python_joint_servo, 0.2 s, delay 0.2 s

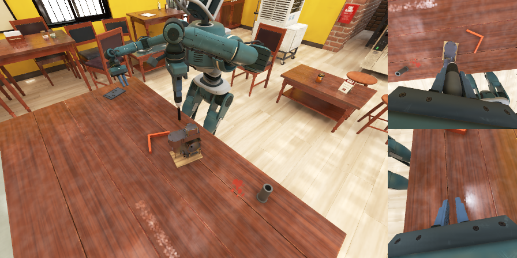R joints 36 65 -35 89 -76 85 -86, 442 -335 147, 0 57 -82, 99 12 8, 16. L joints 121 53 -97 90 -71 107 19, 461 302 403, 1 -1 -100, -34 -94 0, 30. Torso joints 398. Base. Camera 802 780 766, -48 -53 -70, -75 66 1
right.servo_j([0.620, 1.137, -0.605, 1.560, -1.328, 1.488, -1.498])
right.gripper.move(0.016)
left.servo_j([2.108, 0.924, -1.695, 1.565, -1.246, 1.865, 0.323])
left.gripper.move(0.030)
torso.move(0.398)
base.move(0.000, 0.000, 0.000)

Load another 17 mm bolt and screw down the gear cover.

right.servo_j([0.730, 1.098, -0.692, 1.326, -1.575, 1.555, -1.705])
right.gripper.move(0.012)
left.servo_j([2.049, 0.990, -1.716, 1.538, -1.321, 1.823, 0.213])
left.gripper.move(0.000)
